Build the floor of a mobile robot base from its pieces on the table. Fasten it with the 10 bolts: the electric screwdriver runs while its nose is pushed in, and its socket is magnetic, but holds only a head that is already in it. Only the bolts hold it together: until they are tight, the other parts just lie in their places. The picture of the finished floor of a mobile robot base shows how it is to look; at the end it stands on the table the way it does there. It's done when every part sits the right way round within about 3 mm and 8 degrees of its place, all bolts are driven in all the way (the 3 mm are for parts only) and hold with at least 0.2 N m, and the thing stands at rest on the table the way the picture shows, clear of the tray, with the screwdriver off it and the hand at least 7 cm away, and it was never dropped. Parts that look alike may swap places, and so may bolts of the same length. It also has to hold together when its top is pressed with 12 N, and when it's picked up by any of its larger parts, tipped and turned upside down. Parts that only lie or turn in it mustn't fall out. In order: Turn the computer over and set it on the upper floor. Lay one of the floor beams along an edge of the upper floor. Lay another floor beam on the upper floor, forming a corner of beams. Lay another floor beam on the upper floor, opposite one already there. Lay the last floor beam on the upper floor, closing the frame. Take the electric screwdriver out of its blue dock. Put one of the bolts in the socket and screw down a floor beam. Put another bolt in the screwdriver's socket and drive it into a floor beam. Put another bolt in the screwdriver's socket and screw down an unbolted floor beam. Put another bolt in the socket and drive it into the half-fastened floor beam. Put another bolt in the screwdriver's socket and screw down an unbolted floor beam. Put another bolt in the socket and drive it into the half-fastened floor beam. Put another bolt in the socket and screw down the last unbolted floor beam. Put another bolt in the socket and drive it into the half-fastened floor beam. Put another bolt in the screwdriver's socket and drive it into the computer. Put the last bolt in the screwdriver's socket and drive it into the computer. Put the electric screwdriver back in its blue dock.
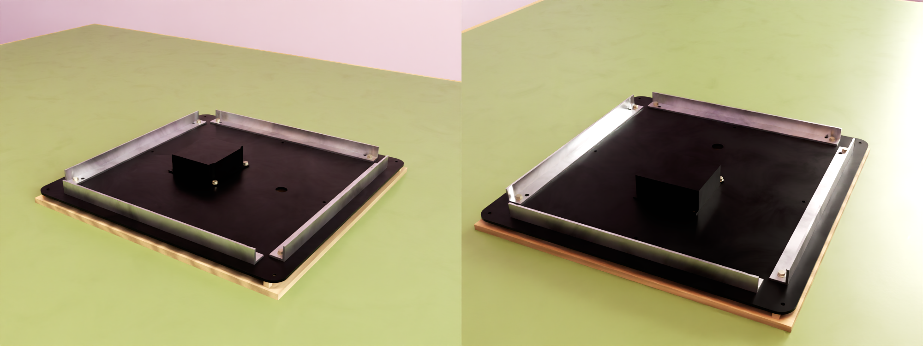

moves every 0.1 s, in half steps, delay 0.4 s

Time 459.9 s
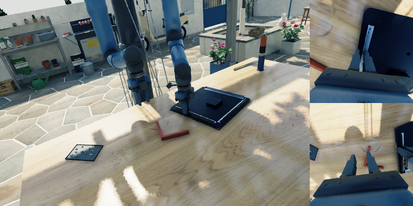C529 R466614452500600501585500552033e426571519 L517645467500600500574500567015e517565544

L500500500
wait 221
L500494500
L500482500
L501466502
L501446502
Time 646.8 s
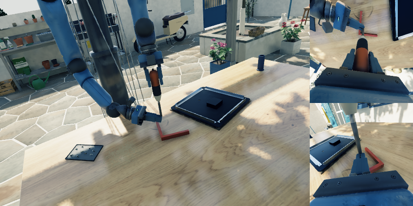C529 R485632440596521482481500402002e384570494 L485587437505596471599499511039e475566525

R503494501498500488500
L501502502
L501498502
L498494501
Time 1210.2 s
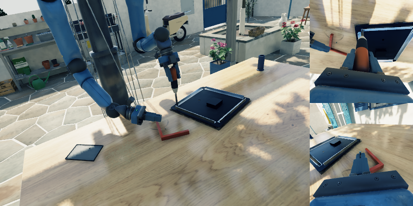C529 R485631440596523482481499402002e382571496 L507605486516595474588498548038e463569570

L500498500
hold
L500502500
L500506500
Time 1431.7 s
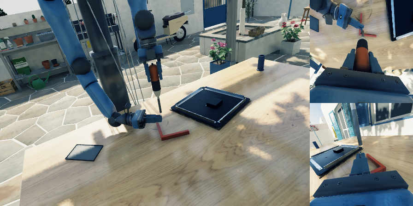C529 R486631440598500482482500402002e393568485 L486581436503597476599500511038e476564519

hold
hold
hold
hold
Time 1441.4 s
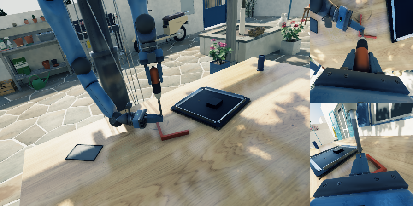C529 R486631440598500482482500402002e393568486 L486585437503597476599500511038e476565522

L498508501
L499508503
hold
L500506500
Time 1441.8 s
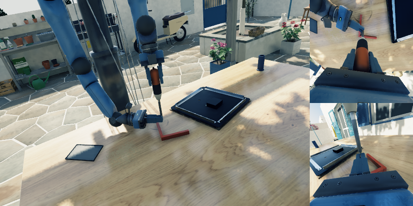C529 R486632440598501482482500402002e393568486 L486586437503597476599500511038e476565522

hold
hold
hold
L501504502
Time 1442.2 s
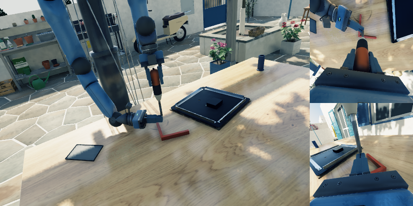C529 R486631440598501482482500402001e393568486 L486587438503597476599500511038e476566523

R500494500 L499502503
L499498503
L499494503
hold
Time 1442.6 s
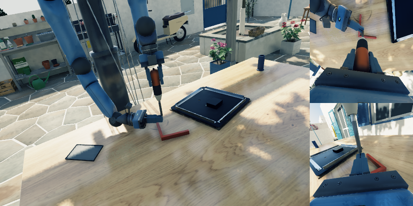C529 R486631440598501482482500402002e393568486 L486587437503597476599500511038e476565522

L498500501
hold
hold
hold
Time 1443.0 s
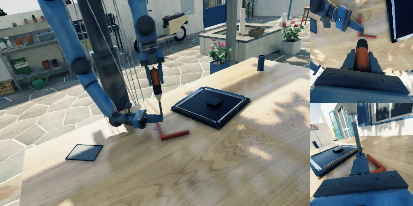C529 R486631440598500482482499402002e393568486 L486586438503597476599500511038e476566522

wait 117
L499494503
L498488501
L497482497
R498502501502500499500 L496476495
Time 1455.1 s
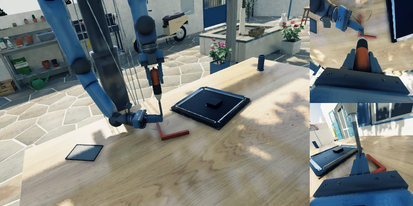C529 R486631440598500482482499402002e393568486 L486586437503597476599500511038e476565522

L495476493
R500502500 L495480493
hold
hold
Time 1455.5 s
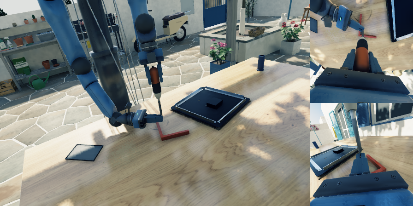C529 R486631440598500482482500402002e393568486 L486584437503597476599500511038e476565521

hold
hold
hold
L500496500
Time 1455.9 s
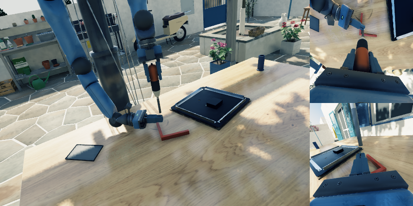C529 R486631440598500482482500402002e393568485 L485581436503597476599500511038e476564519

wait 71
R496498501
R488498502
R476496504494498502500
R463492509476492504500
R455486510458484507500
R460482508442476510500
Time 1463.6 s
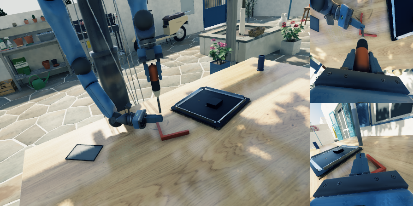C529 R485631440598500482482500402002e392568486 L485581436503597476599500511038e476564519

R466482506431472514500
R467486501428470513500
R464494500428470513500
R461498497429468515500
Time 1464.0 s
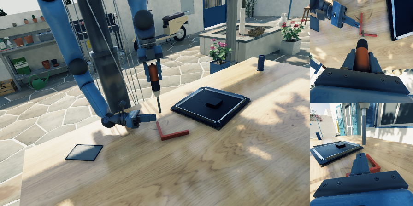C529 R476628442600502493494470405002e385570491 L485581436503597476599500511038e476564519

R456502497430466517500
R451506494430466517500
R446512492430464517500
R443516489433464520500
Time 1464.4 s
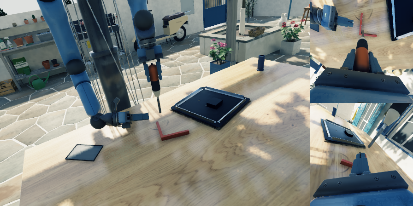C529 R469627442599512510516429431002e383570491 L485581436503597476599500511038e476564519

R437518485433462522500
R432520482435460526500
R428522477437458527500
R422524473441456530500
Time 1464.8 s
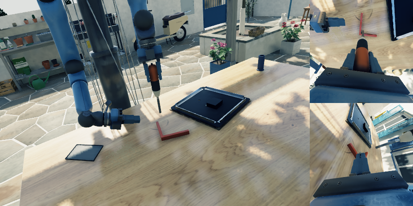C529 R456629439589538524541409491002e380570492 L485581436503597476599500511038e476564519

R414526469443454536500
R405528466446454539500
R399526462452454543500
R395520463459454545500
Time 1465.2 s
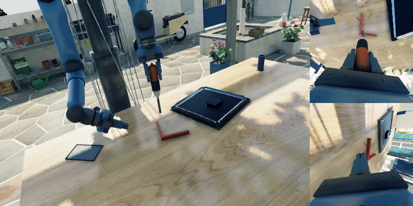C529 R439635434570567525552428547002e379571493 L485581436503597476599500511038e476564519

R393514464466458546500
R397510467470462547500
R406508470476466545500
R426508478483474536500
